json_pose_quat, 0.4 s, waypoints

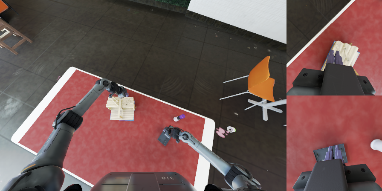R 238 -209 76, 15 19 -97, 74 -68 -2, 10. L 545 153 220, 10 -34 -94, -97 -24 -2, 6. Base. Head 0 69. Camera 216 0 1049, 36 0 -93, 0 -100 0
{"right": {"position": [0.238, -0.209, 0.076], "rotation": [0.059, -0.910, -0.397, -0.107], "gripper": 0.010}, "left": {"position": [0.545, 0.153, 0.220], "rotation": [0.102, 0.774, -0.607, 0.146], "gripper": 0.006}, "base": [0.000, 0.000, 0.000], "head": [-0.001, 1.200]}

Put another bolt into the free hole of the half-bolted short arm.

{"right": {"position": [0.228, -0.218, 0.049], "rotation": [0.052, -0.889, -0.443, -0.099]}, "left": {"position": [0.542, 0.156, 0.203], "rotation": [0.099, 0.782, -0.601, 0.131], "gripper": 0.000}, "head": [0.001, 1.199]}
